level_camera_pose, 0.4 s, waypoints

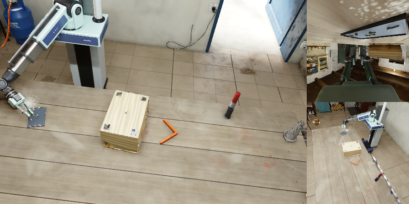R -634 1283 968, 71 48 -52, 56 7 83, 12. Base. Camera 1339, 6 75 65, 100 -8 0
R341821492571548448556507583012 B500500500

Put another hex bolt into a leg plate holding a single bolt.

R340827492571547448556507582012
